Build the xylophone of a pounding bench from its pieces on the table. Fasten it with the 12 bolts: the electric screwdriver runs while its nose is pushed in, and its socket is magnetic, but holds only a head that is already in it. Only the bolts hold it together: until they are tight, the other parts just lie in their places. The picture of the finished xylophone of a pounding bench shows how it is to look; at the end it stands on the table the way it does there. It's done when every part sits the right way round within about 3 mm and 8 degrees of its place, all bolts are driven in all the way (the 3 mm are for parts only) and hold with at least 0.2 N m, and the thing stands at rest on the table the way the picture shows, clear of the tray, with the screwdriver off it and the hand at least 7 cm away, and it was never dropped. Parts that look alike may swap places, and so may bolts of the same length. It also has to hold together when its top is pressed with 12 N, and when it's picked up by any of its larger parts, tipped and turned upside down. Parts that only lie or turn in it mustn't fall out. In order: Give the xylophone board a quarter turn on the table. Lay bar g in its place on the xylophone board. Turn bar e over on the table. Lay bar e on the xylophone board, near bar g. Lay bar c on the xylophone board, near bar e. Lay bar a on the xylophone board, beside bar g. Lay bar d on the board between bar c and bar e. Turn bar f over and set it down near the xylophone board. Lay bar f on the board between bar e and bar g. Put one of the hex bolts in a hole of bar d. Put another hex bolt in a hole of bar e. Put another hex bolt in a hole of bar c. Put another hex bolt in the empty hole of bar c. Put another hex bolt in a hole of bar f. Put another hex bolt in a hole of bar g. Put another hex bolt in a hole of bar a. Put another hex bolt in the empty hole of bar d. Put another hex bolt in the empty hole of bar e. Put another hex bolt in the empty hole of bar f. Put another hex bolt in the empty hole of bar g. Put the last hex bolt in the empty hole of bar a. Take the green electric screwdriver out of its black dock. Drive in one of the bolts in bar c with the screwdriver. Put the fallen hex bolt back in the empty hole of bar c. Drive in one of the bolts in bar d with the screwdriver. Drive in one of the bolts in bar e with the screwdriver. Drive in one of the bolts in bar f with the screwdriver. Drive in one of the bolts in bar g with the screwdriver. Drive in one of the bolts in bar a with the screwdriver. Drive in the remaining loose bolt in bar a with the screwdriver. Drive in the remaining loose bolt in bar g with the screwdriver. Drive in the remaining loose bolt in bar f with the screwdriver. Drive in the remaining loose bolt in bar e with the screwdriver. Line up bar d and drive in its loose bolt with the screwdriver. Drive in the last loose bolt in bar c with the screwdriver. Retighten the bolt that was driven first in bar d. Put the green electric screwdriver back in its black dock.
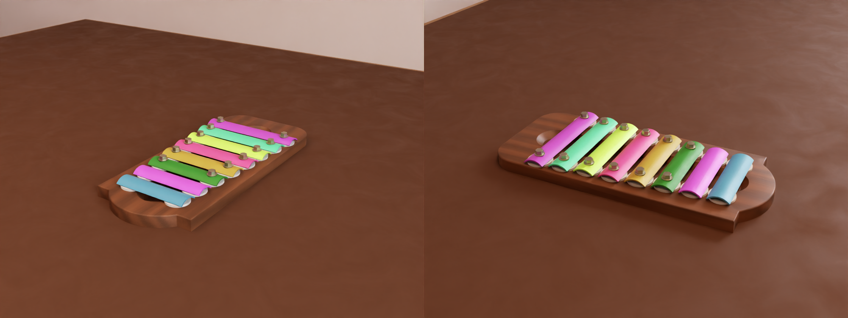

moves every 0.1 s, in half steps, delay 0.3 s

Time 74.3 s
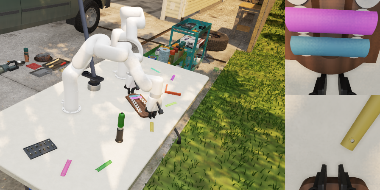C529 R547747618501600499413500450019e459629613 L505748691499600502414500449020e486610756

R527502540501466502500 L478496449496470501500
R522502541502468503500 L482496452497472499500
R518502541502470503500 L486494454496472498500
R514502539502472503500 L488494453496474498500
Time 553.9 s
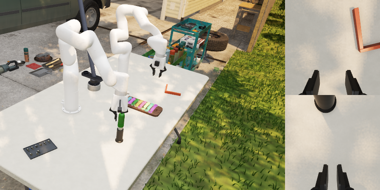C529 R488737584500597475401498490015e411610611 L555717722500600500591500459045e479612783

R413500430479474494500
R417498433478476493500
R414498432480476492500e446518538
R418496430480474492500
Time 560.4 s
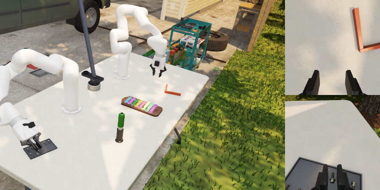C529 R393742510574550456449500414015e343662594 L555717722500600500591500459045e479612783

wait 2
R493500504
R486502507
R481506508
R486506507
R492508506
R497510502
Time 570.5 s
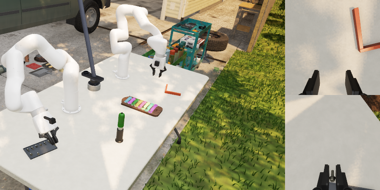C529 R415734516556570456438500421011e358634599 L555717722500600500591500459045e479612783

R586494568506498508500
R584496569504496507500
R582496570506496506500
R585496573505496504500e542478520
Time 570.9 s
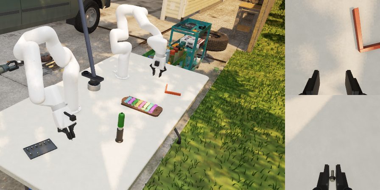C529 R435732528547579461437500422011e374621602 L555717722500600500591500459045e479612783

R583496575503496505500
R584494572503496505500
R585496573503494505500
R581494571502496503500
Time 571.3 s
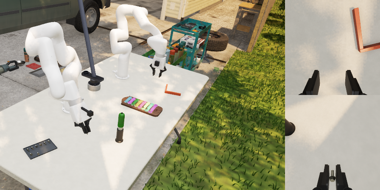C529 R452732543544583466439500421011e383616606 L555717722500600500591500459045e479612783

R582492573502496503500e559484535
R583494575503494505500
R583494575503494505500e529494529
R583494575503494505500
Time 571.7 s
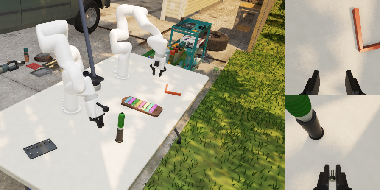C529 R470731558542586469441500419011e394612611 L555717722500600500591500459045e479612783

R583488575502494503500
R583488575502494503500
R583490575503494505500
R584492576503492505500
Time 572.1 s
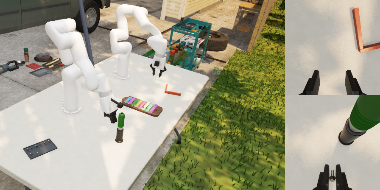C529 R487731573538588473443500418011e403610616 L555717722500600500591500459045e479612783

R581494576503488505500
R580496577504482507500
R581496578506474508500
R576498579505466511500
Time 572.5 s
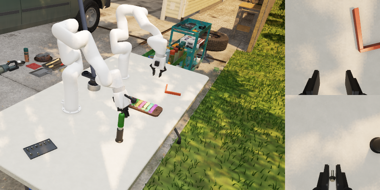C529 R505729589536590477447500415011e410610614 L555717722500600500591500459045e479612783

R574500583506458513500
R572502587504450514500
R566504588501442516500
R562506591501432519500
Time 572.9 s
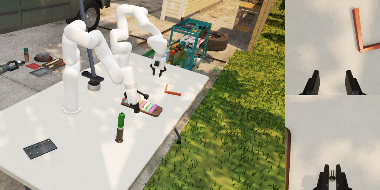C529 R521729605533594486463499407011e422611616 L555717722500600500591500459045e479612783

R560506590498422523500
R560508590495412525500
R558508591491408523500
R554510589487408520500
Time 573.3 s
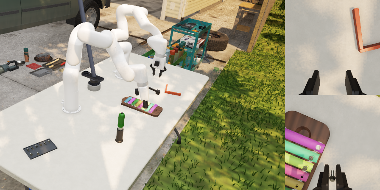C529 R535730624524597500504499400011e435614621 L555717722500600500591500459045e479612783

R551508581485414517500
R549508573484424515500
R538512554487444509500
R522518529492470503500
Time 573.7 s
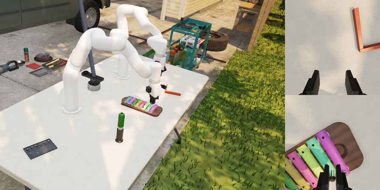C529 R547732643505600503565499424011e452623624 L555717722500600500591500459045e479612783

R511520509497488499500
R502522503 L500500500
R501516502
R500508500
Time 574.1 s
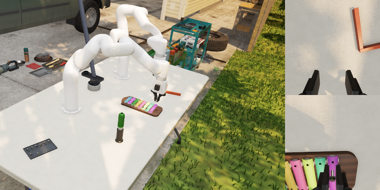C529 R555735655498600494590499457011e463633629 L555717722500600500591500459045e479612783

hold
hold
hold
hold
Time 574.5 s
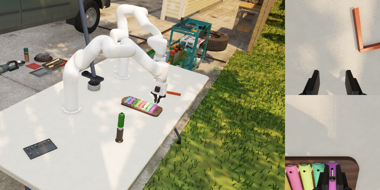C529 R555738655498600493591499458011e464634629 L555717722500600500591500459045e479612783

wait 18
R500502500
R500504500499500503500
R500508500
R500506500
hold
R500504500
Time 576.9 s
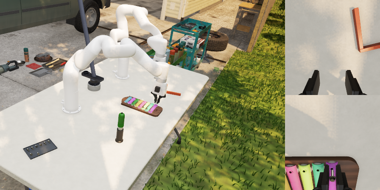C529 R555739655497600493591500458011e464635629 L555717722500600500591500459045e479612783

hold
R497504499
R500500500
hold
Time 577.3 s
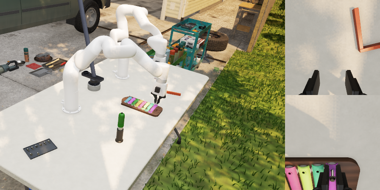C529 R555739655497600493591500458011e465635629 L555717722500600500591500459045e479612783

hold
hold
hold
hold
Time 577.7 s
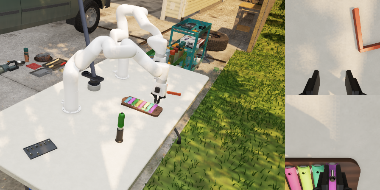C529 R555740655497600493591500458011e465635629 L555717722500600500591500459045e479612783

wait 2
R498500501
hold
R499500498
hold
R499500498501500502500
hold
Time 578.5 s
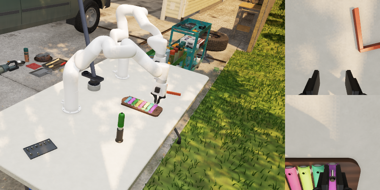C529 R555740655497600493591500458011e465635629 L555717722500600500591500459045e479612783

R500502500
R501502502498500501500
R501502502496500501500
R499502503494500502500
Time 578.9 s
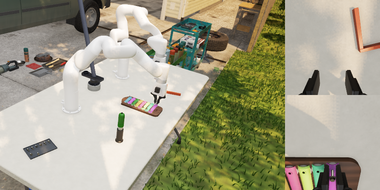C529 R555740655496600494591501458011e465635629 L555717722500600500591500459045e479612783

R501504502492500503500
R501506502491500504500
R501506502491500504500
R501504502491500504500
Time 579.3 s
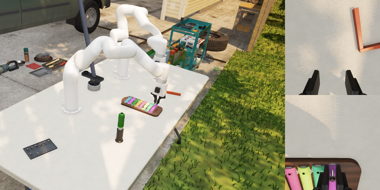C529 R555740655495599491591501458011e466636630 L555717722500600500591500459045e479612783

R501504502492500503500
hold
R500502500498500501500
hold
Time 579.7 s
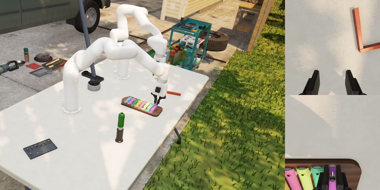C529 R556741655493599485591500458011e467639633 L555717722500600500591500459045e479612783

hold
hold
hold
hold
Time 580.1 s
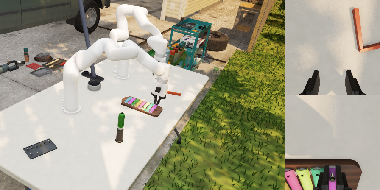C529 R555742656491598483591501458011e468640634 L555717722500600500591500459045e479612783

R500500500500500500515
R500500500500500500504
R500496500
R500486500
R502476499
R502474499
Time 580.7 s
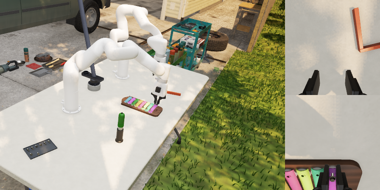C529 R555742656491598483591501458011e468640634 L555717722500600500591500459045e479612783

R500482500
R500490500
hold
R500500500
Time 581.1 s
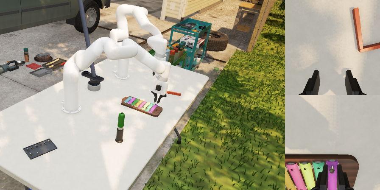C529 R555738656492598483591500458015e467639633 L555717722500600500591500459045e479612783

hold
hold
hold
hold
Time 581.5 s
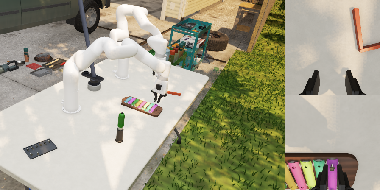C529 R556737656491598483591501458015e467638633 L555717722500600500591500459045e479612783

hold
hold
hold
hold
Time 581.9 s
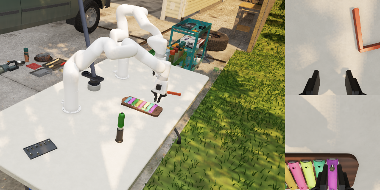C529 R555737656491598483591501458015e467639633 L555717722500600500591500459045e479612783

hold
hold
hold
hold
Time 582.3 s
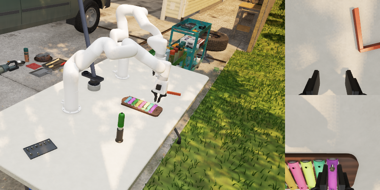C529 R555737656491598483591501458015e467639633 L555717722500600500591500459045e479612783

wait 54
R494500494502504499500
R482500483503516498500
R465498466505534497500
R444498448507554496500
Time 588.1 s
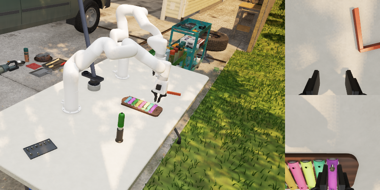C529 R555737656491598483591501458015e467639633 L555717722500600500591500459045e479612783

R429500432508568494500
R421502428509574492500
R419502424508578490500
R416500421506584487500
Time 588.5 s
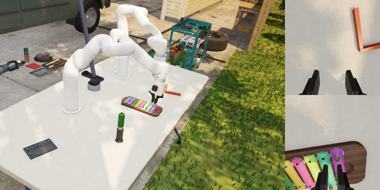C529 R548737649490599488579500438015e461632629 L555717722500600500591500459045e479612783

R415500419504586485500
R416500421503586486500
R417502418501588487500
R415502419498590487500
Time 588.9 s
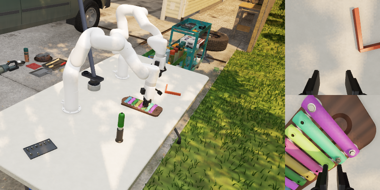C529 R532737634494600498533500406015e446620623 L555717722500600500591500459045e479612783

R414502418493594486500
R421500420491592487500
R421500420491594489500
R419500417489600491500
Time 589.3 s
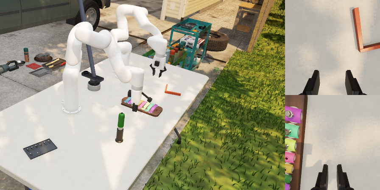C529 R514737616505600500469501405015e429612619 L555717722500600500591500459045e479612783

R418500420486600493500
R419500417483600497500
R420500419483598499500
R416500417482600502500
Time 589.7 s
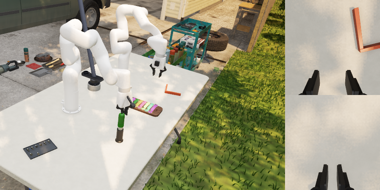C529 R497737600510599488415502447015e414610616 L555717722500600500591500459045e479612783

R417500418482600505500
R416498414482602509500
R417500418486600512500
R416498417487602513500
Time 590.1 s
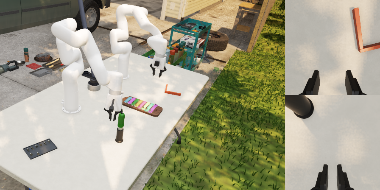C529 R480737583497596474401501516015e406610618 L555717722500600500591500459045e479612783

R418500423489600517500
R419498422492600517500
R416500421496600519500
R418498423499598520500
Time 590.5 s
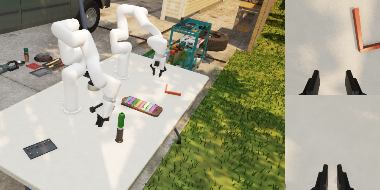C529 R462737565471593476437501578015e410610616 L555717722500600500591500459045e479612783

R420498426503592519500
R418498423505586518500
R418500423508578519500e562540420
R420500426510568519500
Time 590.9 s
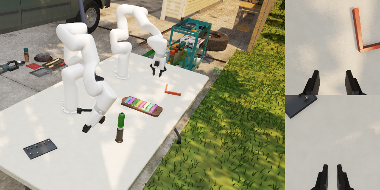C529 R444737549451587502504500600015e422612606 L555717722500600500591500459045e479612783

R421498428513558520500
R416498424518548519500
R419500424522534519500
R417498425523520521500
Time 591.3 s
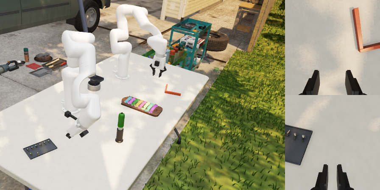C529 R427737533450579536558500581015e434620590 L555717722500600500591500459045e479612783

R418498430522508519500
R423500431524502518500
R436506444520502516500
R462520465514500510500
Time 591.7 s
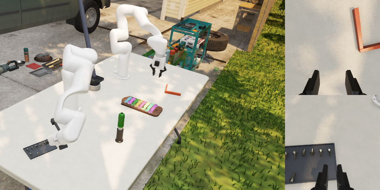C529 R409736517453565559578500562015e439637569 L555717722500600500591500459045e479612783

R481524479506498506500
R494530492
R498522497
hold
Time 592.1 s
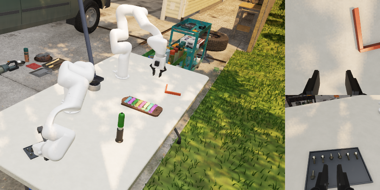C529 R396737506448552568579500561015e437655555 L555717722500600500591500459045e479612783

R500502500500500500500
hold
hold
hold
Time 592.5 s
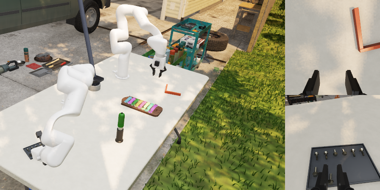C529 R395742505447550568579500561015e437659553 L555717722500600500591500459045e479612783

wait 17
R499502498
R498504497500502500500
R498504497
R498504497500502500500
R498506497
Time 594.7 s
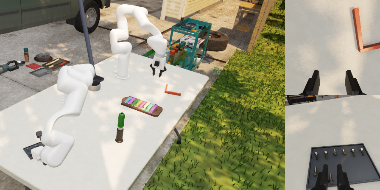C529 R395742505447550568579500561015e436660553 L555717722500600500591500459045e479612783

R497508499
R500508500
R502508499
R500510500
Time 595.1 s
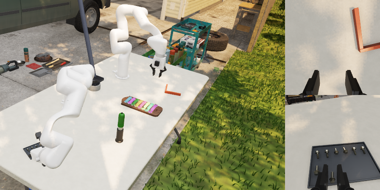C529 R395743504448550569580500560015e436661552 L555717722500600500591500459045e479612783

hold
hold
R502500499500500500493
hold
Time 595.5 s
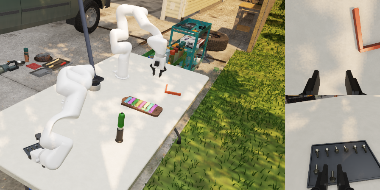C529 R395745504448550569580500560015e436663552 L555717722500600500591500459045e479612783

hold
hold
hold
R500500500500500500496
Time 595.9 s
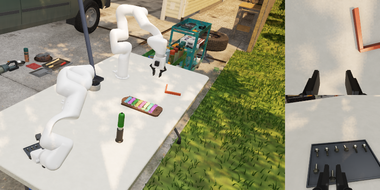C529 R395745504448550569580500560011e436663552 L555717722500600500591500459045e479612783

hold
hold
hold
hold
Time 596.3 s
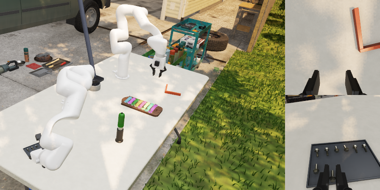C529 R395745504448550569580500560011e436663552 L555717722500600500591500459045e479612783

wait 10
R500492500
R501478502e493482504
R506462506497498499500
R516454521496492498500
R536452536494484494500
R554456553489474491500
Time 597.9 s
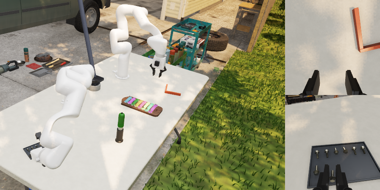C529 R395742504448550569580500560011e435661552 L555717722500600500591500459045e479612783

R564462568488468489500
R571466575488466486500
R574468578488466486500
R571470575490466485500
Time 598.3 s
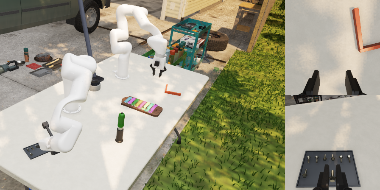C529 R403733513442557558571500570011e440644563 L555717722500600500591500459045e479612783

R575474577492466484500
R574476576492466484500
R574480578492466484500
R575484580493464483500
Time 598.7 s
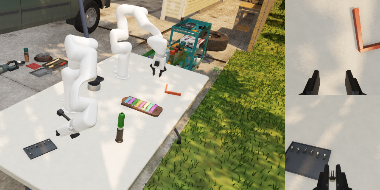C529 R419726529436567538551500586011e438623586 L555717722500600500591500459045e479612783

R572486577495466482500
R575490580497466481500
R576492579497466481500
R575496577499466481500
